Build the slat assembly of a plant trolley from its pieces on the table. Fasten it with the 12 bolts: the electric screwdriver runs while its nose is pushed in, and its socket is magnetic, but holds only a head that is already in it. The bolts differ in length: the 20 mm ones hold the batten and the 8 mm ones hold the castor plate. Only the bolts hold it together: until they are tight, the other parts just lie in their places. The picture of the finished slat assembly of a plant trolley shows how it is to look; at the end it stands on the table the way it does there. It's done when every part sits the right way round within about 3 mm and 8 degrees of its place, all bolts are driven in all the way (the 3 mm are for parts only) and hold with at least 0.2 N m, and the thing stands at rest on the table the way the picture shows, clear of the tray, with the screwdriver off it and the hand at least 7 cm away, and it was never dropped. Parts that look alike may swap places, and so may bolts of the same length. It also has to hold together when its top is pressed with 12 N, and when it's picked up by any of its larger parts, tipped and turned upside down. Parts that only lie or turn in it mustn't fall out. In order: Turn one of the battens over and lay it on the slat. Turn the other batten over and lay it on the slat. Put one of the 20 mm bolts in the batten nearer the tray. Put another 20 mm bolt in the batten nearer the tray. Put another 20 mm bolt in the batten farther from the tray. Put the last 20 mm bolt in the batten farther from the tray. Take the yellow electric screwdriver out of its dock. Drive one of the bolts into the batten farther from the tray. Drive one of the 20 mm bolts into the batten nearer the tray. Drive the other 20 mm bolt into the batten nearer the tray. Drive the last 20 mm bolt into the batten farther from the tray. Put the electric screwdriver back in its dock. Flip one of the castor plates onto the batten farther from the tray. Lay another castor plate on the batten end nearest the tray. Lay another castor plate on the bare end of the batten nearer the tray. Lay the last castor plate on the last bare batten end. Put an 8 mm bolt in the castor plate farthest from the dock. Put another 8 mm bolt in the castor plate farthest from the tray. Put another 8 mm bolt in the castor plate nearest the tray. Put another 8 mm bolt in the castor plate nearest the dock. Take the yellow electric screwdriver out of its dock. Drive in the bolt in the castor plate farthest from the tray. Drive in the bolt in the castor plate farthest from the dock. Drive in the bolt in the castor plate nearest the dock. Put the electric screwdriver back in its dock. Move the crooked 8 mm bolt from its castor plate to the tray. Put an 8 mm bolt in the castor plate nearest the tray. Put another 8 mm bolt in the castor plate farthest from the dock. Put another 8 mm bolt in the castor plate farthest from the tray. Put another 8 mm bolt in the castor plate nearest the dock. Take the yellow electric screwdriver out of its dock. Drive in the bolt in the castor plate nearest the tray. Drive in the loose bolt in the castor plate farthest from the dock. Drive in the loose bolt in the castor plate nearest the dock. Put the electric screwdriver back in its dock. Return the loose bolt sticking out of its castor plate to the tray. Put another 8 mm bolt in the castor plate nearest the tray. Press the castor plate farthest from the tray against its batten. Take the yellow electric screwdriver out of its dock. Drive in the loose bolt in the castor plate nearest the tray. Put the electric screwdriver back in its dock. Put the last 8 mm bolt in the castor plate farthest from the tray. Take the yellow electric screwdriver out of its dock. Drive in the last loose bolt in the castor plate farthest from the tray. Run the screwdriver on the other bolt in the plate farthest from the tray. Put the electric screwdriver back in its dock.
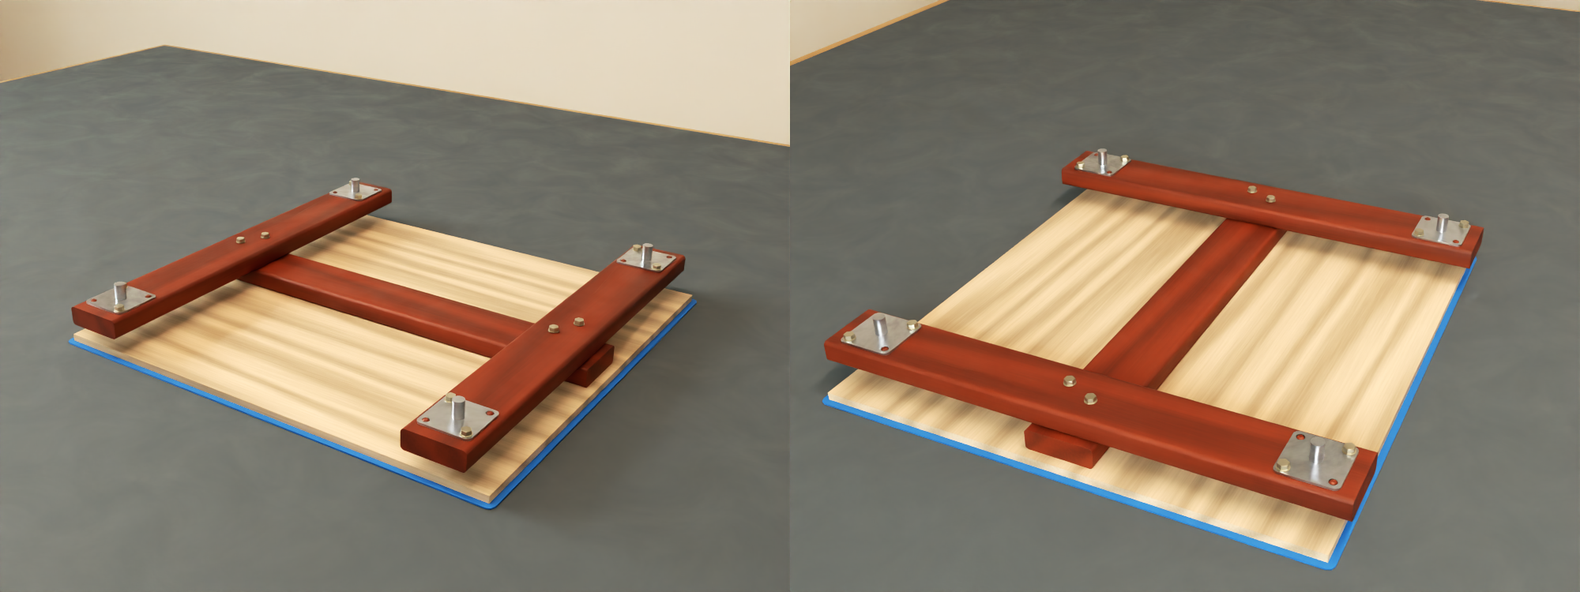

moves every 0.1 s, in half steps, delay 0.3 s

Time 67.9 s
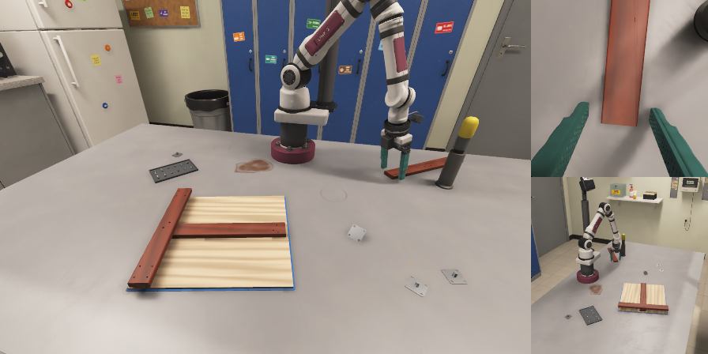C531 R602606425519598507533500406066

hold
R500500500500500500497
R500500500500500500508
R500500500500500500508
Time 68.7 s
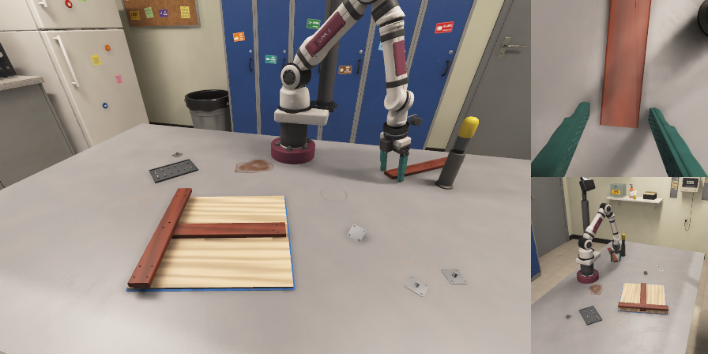C531 R602607425519598507533500406062

R500500500500500500497
hold
R500500500500500500497
hold
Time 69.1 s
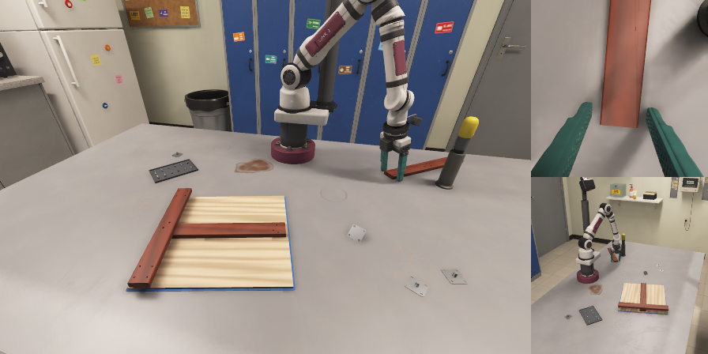C531 R602607425519598507533500406056

R500500500500500500497
hold
R500500500500500500497
hold
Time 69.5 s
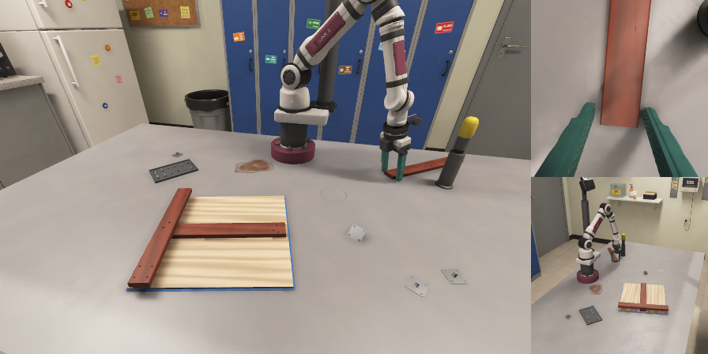C531 R602607425519598507533500406050

R500500500500500500497
hold
R500500500500500500497
hold
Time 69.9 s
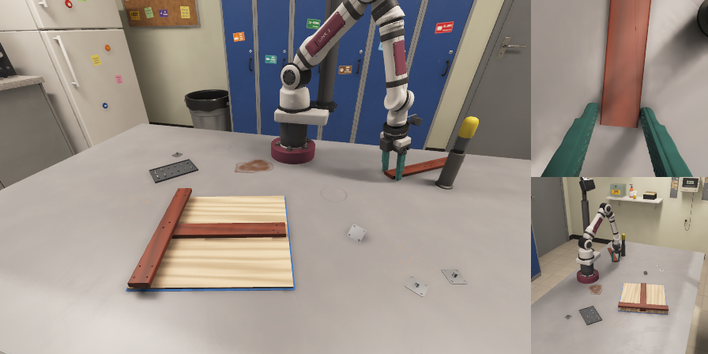C531 R602607425519598507533500406044

R500500500500500500497
hold
hold
hold
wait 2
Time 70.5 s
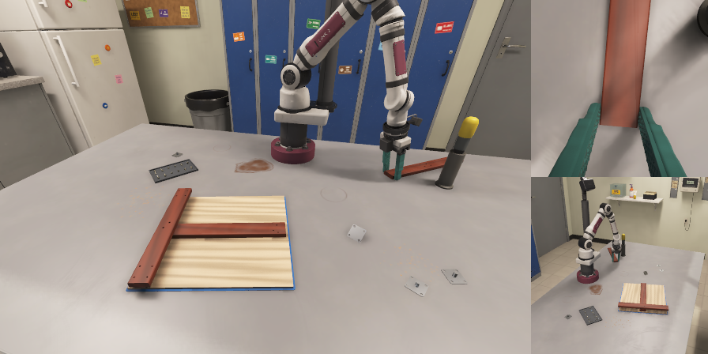C531 R602607425519598507533500406040

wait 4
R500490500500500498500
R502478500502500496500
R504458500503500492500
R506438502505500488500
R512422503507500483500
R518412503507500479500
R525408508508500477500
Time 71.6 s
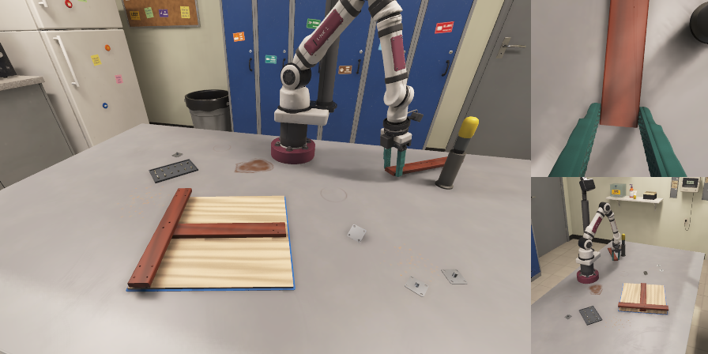C531 R602600425523597508533500406040

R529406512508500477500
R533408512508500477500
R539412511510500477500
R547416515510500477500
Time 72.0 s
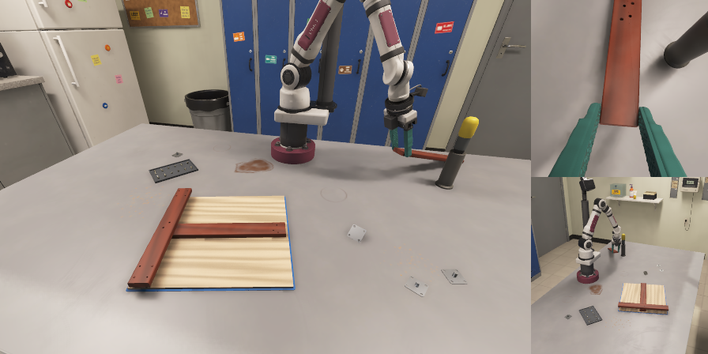C531 R606582426537592513533500405041

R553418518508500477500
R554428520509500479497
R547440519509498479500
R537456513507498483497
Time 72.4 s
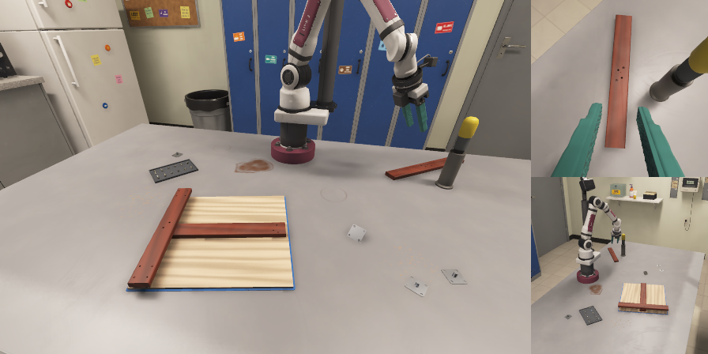C531 R614565428550585517532500405038

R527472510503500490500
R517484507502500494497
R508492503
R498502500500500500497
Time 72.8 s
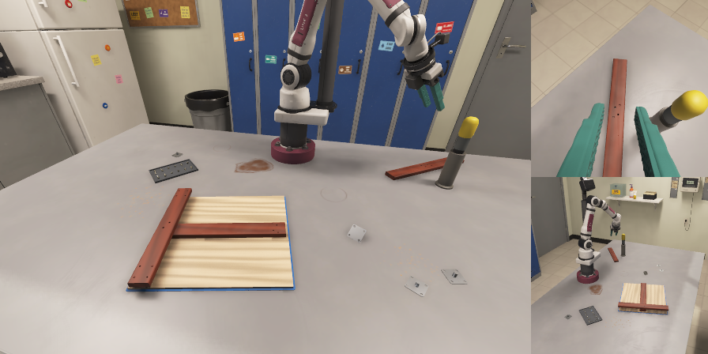C531 R624552432561576521533500406033

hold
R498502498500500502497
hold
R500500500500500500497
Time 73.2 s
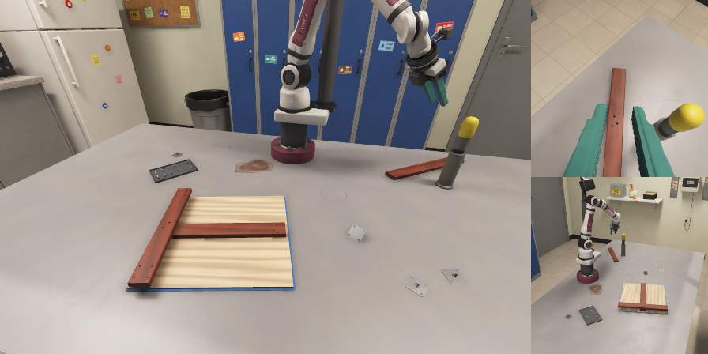C531 R625551433562575521533500405027

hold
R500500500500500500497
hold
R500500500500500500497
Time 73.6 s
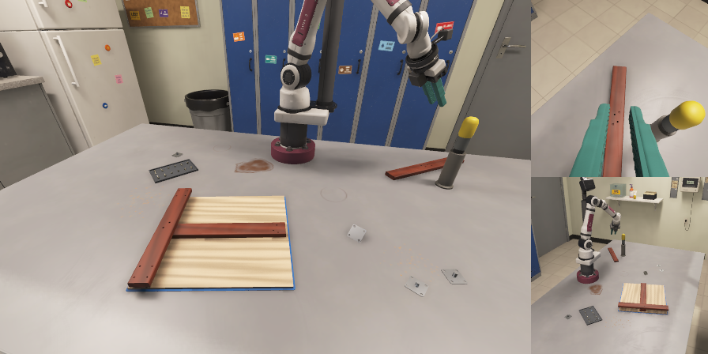C531 R625551433562576522533500406021

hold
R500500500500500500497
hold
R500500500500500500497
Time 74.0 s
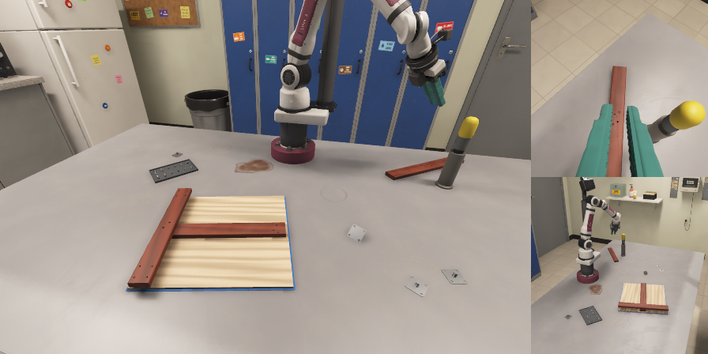C531 R625551433562576522533500406015

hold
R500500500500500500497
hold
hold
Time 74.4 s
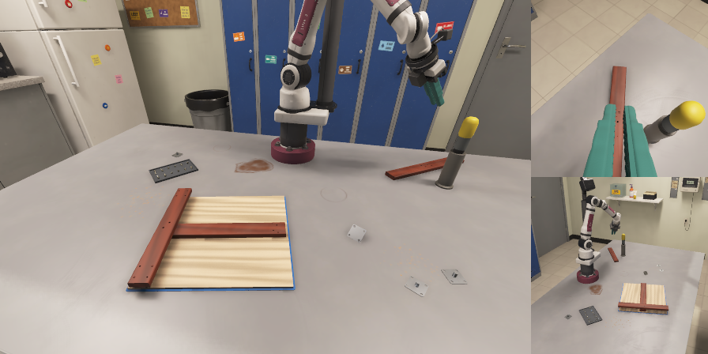C531 R625551433562576522533500406008

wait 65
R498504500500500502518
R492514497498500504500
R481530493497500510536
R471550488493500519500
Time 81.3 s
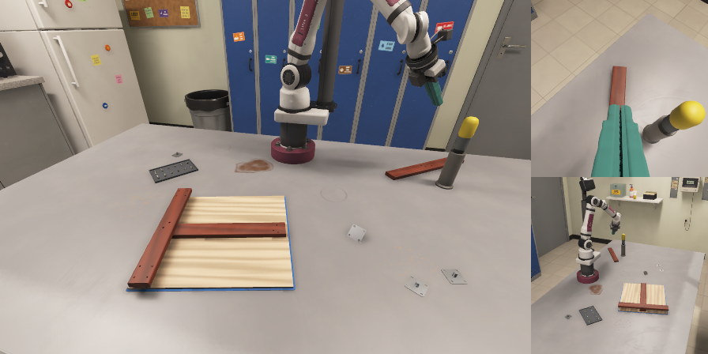C531 R625551433562576522533500406000

R463568485492500525527
R457580483490502531500
R449590481488502535516
R442600480486500535500
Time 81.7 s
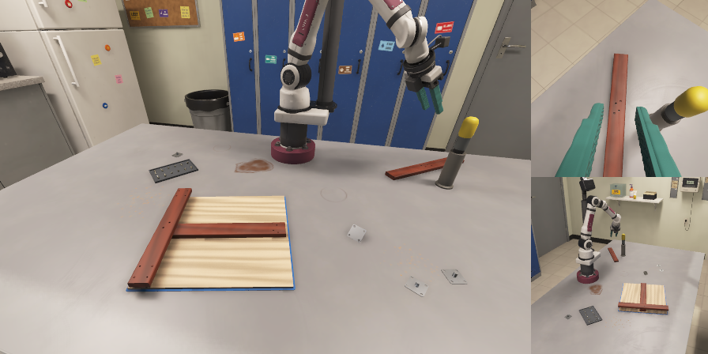C531 R620559431554582519533500406043

R445600482486500531500
R455590485488500525500
R467576490491500521500
R478558496495500514500
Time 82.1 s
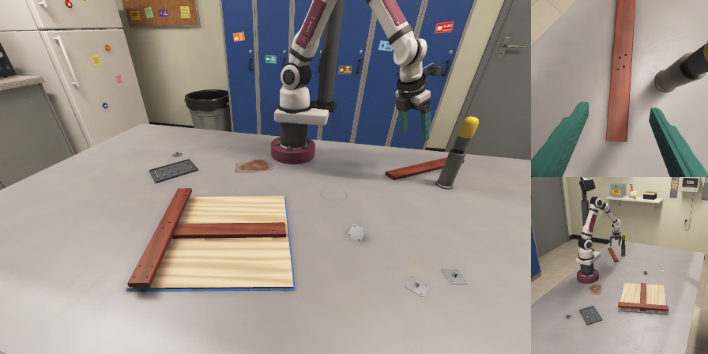C531 R611576427536593513532501405066

R488540497495500508500
R494526498496500504500
R496514500
R498506500
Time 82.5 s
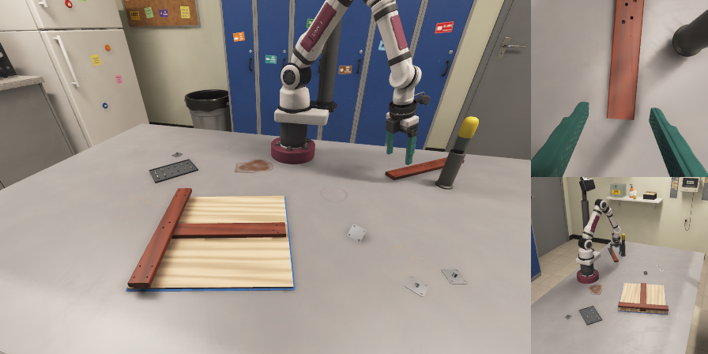C531 R603594425521598508533500405066

hold
hold
hold
hold
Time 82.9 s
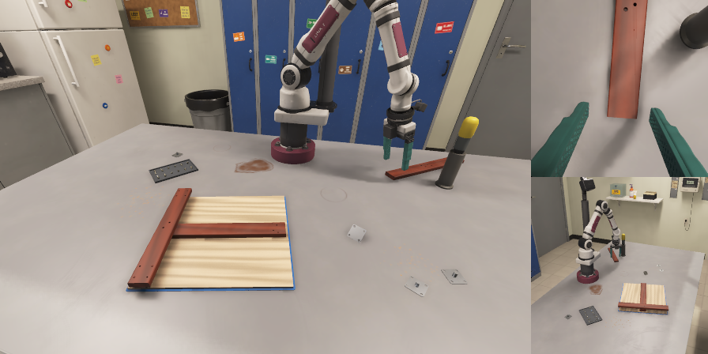C531 R602596425520598506533500405066

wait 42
R502496500
R504490498
R504490498
R504496498
R504500496500498500500
hold
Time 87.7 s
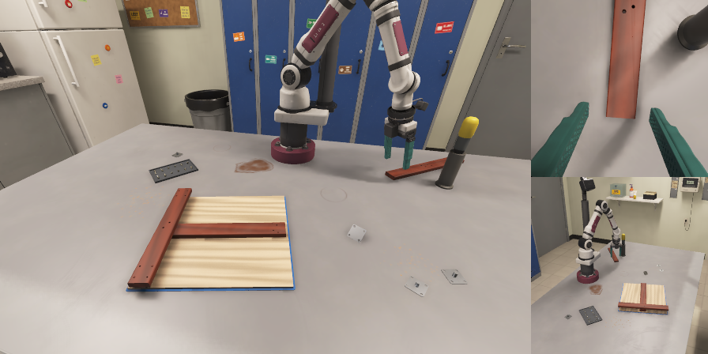C531 R603595425520598506533500405066

R500504498
R500508500
hold
R502504500
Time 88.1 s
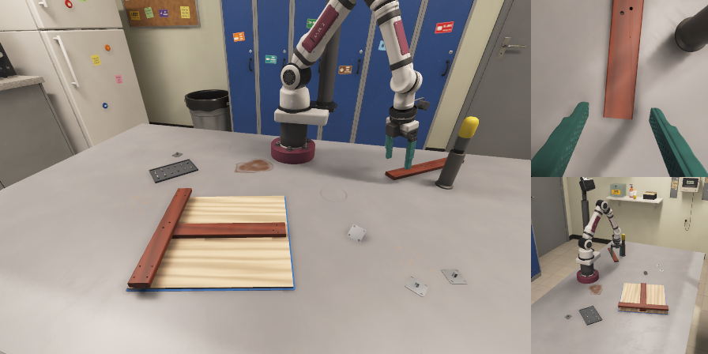C531 R603595424519598507533500406066

hold
R500500500
hold
hold
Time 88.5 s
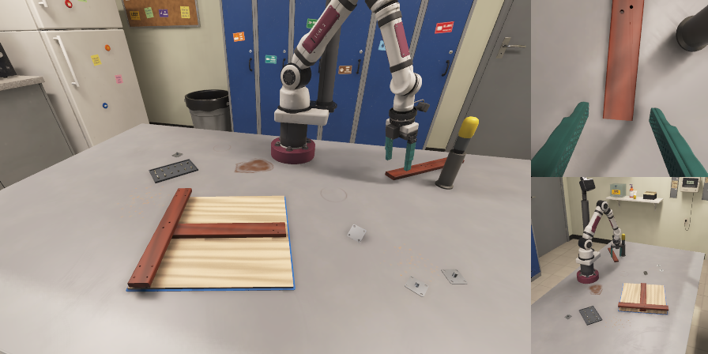C531 R603596424519598507533500406066

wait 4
R500502500
R500508500500500502500
R500516500
R500526502
R500534502
R500534500
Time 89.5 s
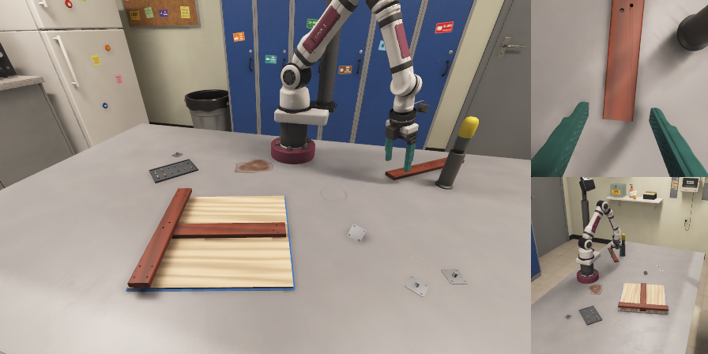C531 R603598424519598507533500406066

R500528498
R500520500
R500514500
hold
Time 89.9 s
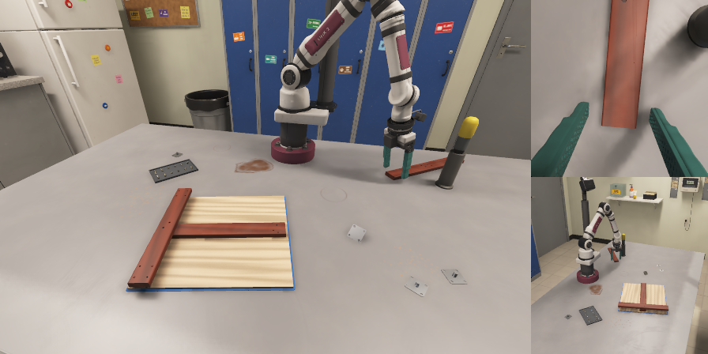C531 R603605424518598507533500406066

hold
R500500500500500500497
R500500500500500500496
R500500500500500500508
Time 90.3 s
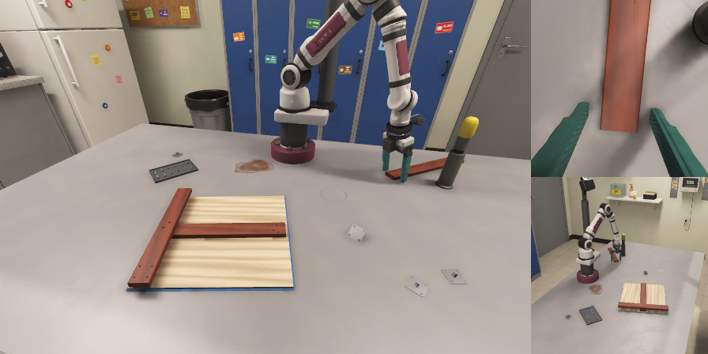C531 R603607424519598507533500406066

R500500500500500500497
hold
hold
R500500500500500500497
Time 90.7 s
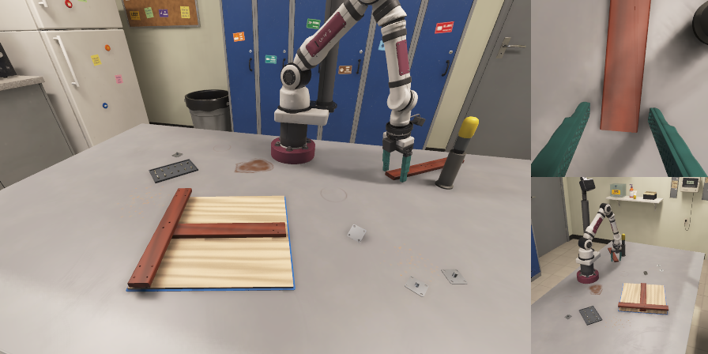C531 R603607424519598507533500406064

hold
R500500500500500500497
hold
R500500500500500500497
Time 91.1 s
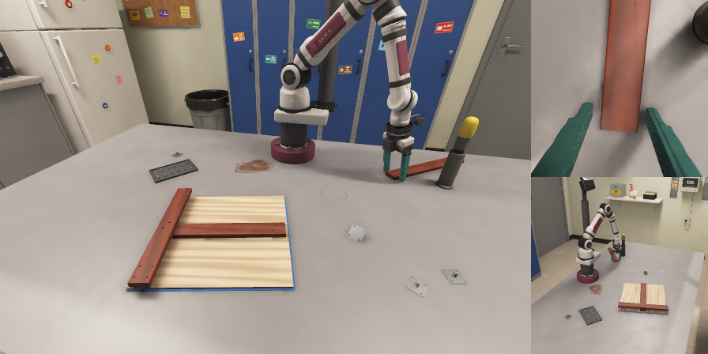C531 R603607424519598507533500406058

hold
R500500500500500500497
hold
R500500500500500500497
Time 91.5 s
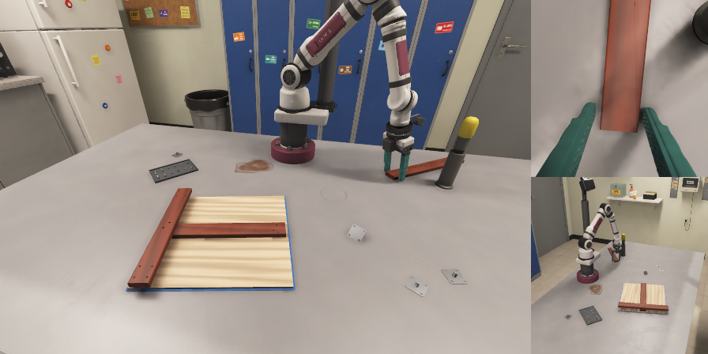C531 R603607424519598507533500406052

hold
R500498500500500500497
hold
R500500500500500500497
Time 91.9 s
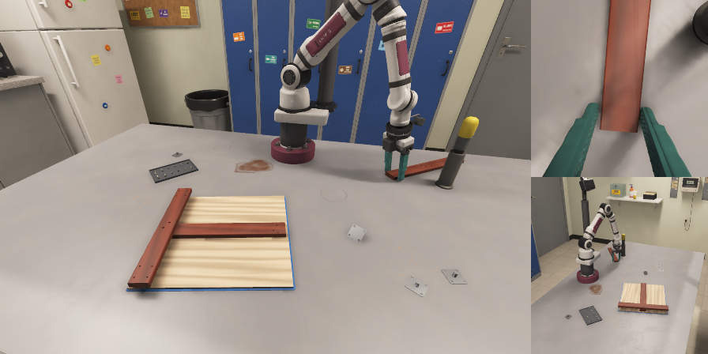C531 R603607424519598507533500406046

hold
R500500500500500500497
hold
hold
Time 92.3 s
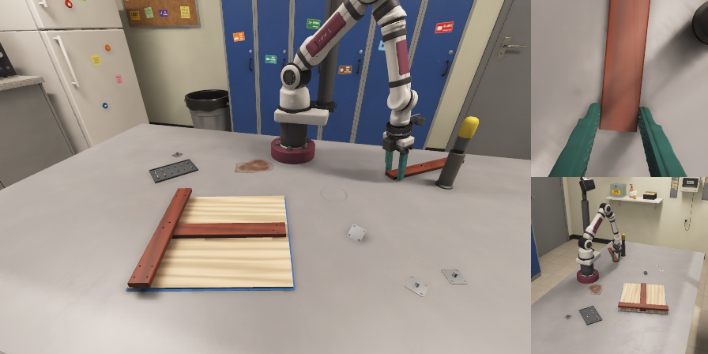C531 R603607424519598507533500406040

R500500500500500500496
R500500500500500500508
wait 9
R502494500500500498500
R502484502502500496500
R504464504503500492500
R506444506505500488500
R512426505507500483500
R520416503509500481500
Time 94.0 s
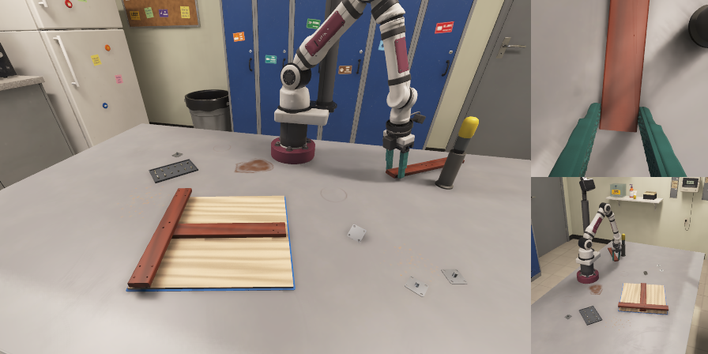C531 R604603425522597508533500406041

R526410506509500479500
R529406508508500477500
R537406512508500477500
R547408513510500477500
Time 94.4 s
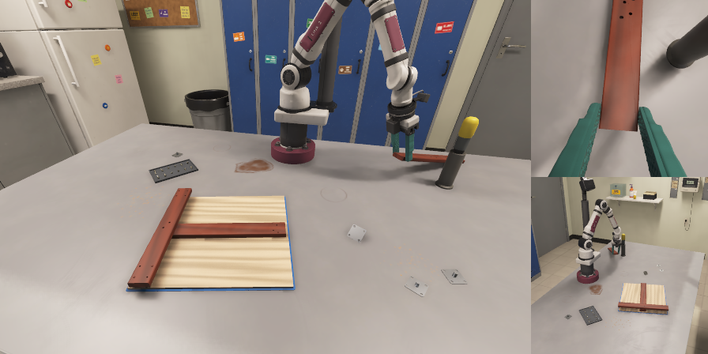C531 R607588426533594511533500406041

R553412516510500477500
R556416520508500475500
R554426522508500475500
R549438519509500479500
